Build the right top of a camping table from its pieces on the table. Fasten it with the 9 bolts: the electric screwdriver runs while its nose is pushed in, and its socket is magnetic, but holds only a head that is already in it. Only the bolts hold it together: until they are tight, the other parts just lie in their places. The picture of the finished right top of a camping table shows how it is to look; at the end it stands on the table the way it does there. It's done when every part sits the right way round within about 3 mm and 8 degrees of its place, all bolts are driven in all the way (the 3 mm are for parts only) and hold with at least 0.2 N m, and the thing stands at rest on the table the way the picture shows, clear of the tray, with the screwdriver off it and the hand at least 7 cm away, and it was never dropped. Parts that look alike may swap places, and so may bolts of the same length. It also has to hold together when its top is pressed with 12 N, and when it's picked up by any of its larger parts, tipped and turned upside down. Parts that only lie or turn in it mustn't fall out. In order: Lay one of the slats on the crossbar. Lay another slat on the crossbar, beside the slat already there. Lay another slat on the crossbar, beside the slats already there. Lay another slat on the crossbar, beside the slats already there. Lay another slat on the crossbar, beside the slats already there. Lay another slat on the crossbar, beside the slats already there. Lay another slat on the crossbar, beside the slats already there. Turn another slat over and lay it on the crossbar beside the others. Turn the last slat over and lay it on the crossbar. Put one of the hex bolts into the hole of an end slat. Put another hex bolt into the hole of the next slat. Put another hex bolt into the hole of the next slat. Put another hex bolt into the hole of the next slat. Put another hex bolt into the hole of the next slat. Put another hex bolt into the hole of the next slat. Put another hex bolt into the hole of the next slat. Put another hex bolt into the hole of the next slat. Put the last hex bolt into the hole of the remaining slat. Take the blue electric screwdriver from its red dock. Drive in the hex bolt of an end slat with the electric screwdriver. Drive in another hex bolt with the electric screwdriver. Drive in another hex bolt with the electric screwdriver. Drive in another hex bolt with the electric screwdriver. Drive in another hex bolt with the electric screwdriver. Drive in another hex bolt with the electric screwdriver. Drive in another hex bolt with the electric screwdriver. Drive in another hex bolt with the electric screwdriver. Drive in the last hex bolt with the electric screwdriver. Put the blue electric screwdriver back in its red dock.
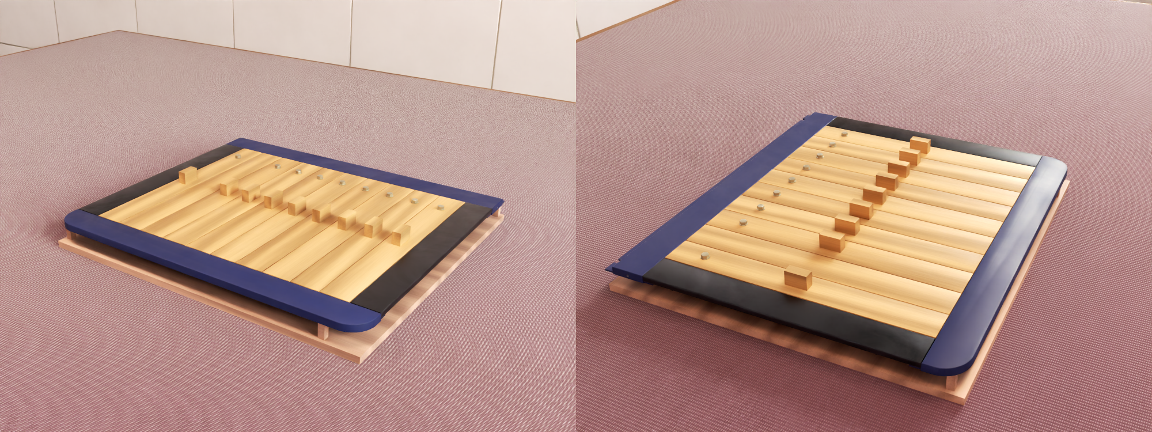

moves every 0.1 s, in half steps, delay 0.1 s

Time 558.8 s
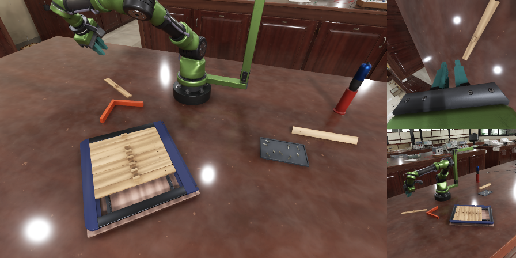C542 R407583470513584553481555419022e466526403

R519458501468446501503e576412573
R515484499467446496500
R513510499468446495503
R510544497469446493500
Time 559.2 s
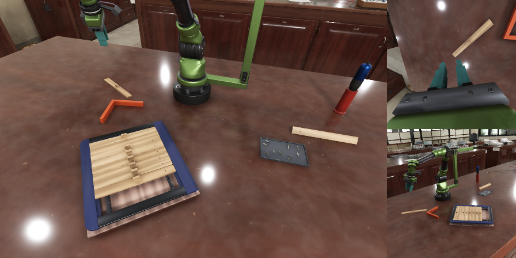C542 R411577470494595530521530407028e484504424

R508572495472448490500
R507590494476456489500
R502598494480462491503
R500598494483468489500
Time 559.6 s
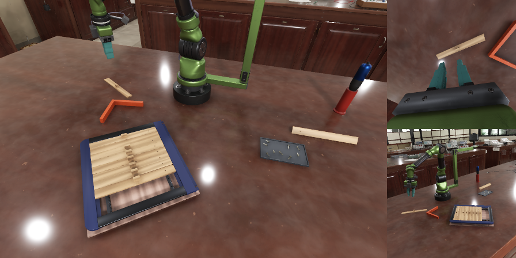C542 R412592469494599511550513415031e481500434

R500590494486472491500e431528496
R502572494488478491500
R503552497491484495500
R503530499495490496500
